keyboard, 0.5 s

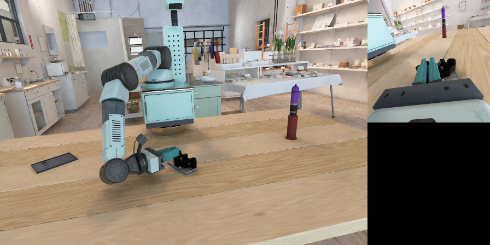R -53 331 727, 78 4 62, 62 0 -78, 8. Camera 392, -2 29 96, 100 6 0

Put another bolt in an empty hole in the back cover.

> f3 x3
